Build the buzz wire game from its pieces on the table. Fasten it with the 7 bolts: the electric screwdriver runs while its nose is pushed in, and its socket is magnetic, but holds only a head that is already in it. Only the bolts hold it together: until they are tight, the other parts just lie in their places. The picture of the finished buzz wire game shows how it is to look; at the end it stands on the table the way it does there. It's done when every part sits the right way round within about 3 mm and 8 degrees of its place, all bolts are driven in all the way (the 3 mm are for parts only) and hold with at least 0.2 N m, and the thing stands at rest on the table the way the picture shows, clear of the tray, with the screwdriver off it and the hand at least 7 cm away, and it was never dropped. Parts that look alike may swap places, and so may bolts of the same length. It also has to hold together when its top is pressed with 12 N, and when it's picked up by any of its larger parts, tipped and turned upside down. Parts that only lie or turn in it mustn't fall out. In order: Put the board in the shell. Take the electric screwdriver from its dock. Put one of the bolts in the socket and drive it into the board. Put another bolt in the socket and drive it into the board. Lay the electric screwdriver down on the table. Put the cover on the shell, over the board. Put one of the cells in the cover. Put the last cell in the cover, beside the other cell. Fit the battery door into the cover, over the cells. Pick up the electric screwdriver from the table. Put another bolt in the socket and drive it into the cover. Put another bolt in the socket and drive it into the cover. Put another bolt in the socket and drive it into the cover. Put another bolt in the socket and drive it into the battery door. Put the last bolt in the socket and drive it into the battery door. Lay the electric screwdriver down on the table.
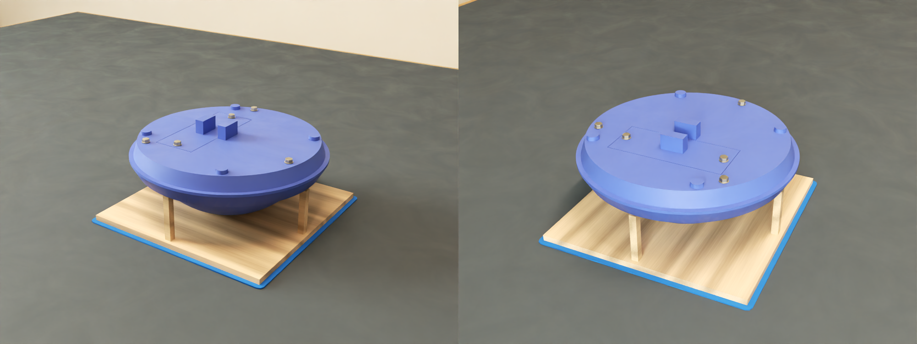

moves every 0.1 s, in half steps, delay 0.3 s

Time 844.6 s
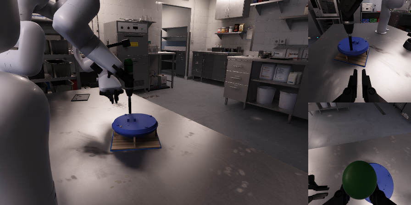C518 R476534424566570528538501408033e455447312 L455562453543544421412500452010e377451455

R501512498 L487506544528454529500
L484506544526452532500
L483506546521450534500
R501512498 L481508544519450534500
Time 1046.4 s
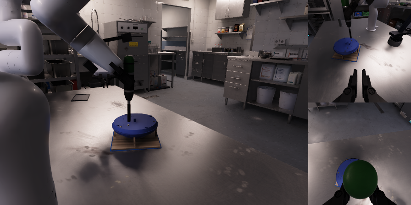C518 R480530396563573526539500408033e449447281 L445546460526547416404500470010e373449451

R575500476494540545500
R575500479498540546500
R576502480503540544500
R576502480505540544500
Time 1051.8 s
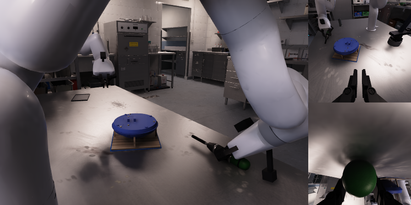C518 R557582376461572557418501443052e500469327 L445546460526547416404500470010e373449451

R503442500
R500432500
R500430500
R500434500
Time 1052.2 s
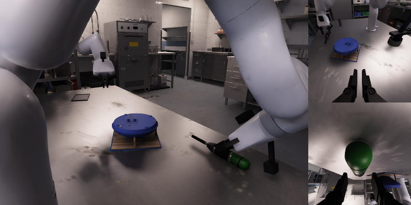C518 R556572376461572557418501443052e496464325 L445546460526547416404500470010e373449451

R501442498
R503456497
R500474500
R500488500
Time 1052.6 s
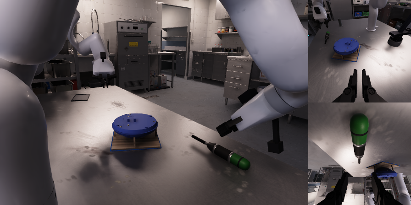C518 R556560376461572557418501443052e492460321 L445546460526547416404500470010e373449451

hold
R500500500
hold
hold
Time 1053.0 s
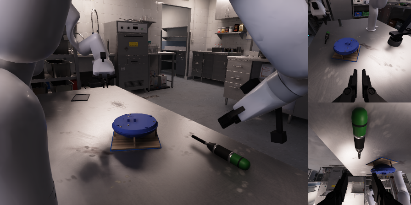C518 R557554375461572557418501443052e490458319 L445546459526547416404500471010e373449451

hold
hold
hold
hold
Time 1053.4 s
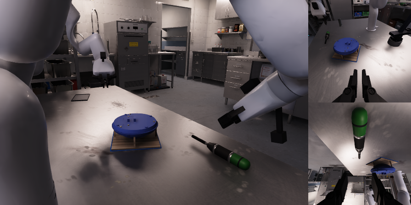C518 R557554376461572557418501443052e490458319 L445546460526547416404500470010e373449451

hold
hold
hold
hold
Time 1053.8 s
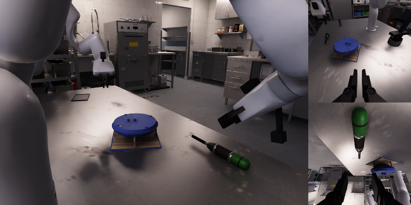C518 R557554376461572557418501443052e490458319 L445546460526547416404500470010e373449451

done
